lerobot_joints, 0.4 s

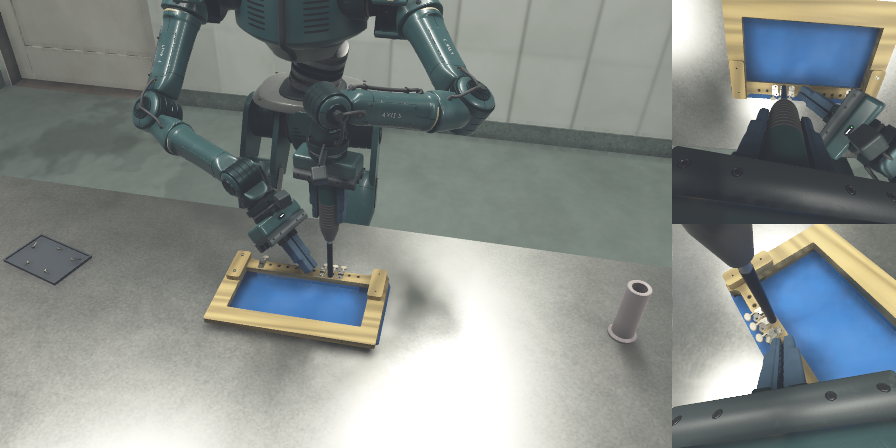R joints 43 9 -68 77 -127 45 -16, 482 131 36, 25 67 -70, 94 -34 1, 3. L joints 61 33 -57 93 67 -107 42, 490 176 175, -1 0 -100, -14 -99 0, 35. Torso joints 409. Base. Camera 1361 393 832, -77 -18 -61, -23 97 0
{"right_j1.pos": 42.5, "right_j2.pos": 8.6, "right_j3.pos": -67.7, "right_j4.pos": 76.7, "right_j5.pos": -127.3, "right_j6.pos": 44.8, "right_j7.pos": -15.7, "right_grip.pos": 2, "left_j1.pos": 61.4, "left_j2.pos": 33.2, "left_j3.pos": -57.0, "left_j4.pos": 93.5, "left_j5.pos": 66.5, "left_j6.pos": -106.7, "left_j7.pos": 41.8, "left_grip.pos": 32, "t1.pos": 409.5, "forward.pos": 0.0, "left.pos": 0.0, "turn_left.pos": 0.0}

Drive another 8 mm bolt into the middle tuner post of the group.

{"right_j1.pos": 42.5, "right_j2.pos": 8.4, "right_j3.pos": -67.8, "right_j4.pos": 76.2, "right_j5.pos": -127.1, "right_j6.pos": 44.8, "right_j7.pos": -16.0, "right_grip.pos": 6, "left_j1.pos": 60.9, "left_j2.pos": 33.3, "left_j3.pos": -57.2, "left_j4.pos": 93.2, "left_j5.pos": 66.3, "left_j6.pos": -106.0, "left_j7.pos": 41.5, "left_grip.pos": 1, "t1.pos": 409.0, "forward.pos": 0.0, "left.pos": 0.1, "turn_left.pos": 0.0}
